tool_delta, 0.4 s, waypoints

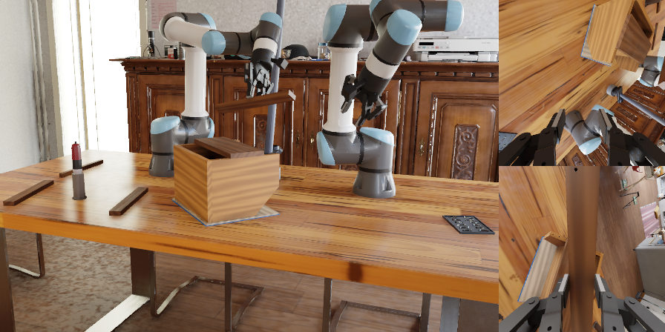R 18 128 1586, -19 81 -55, -58 -55 -60, 36. L 281 157 1363, -28 80 54, -59 -58 56, 49. Camera 491, 0 22 98, 100 0 0

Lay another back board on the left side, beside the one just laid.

R464474500528472527493 L470449496548519484500
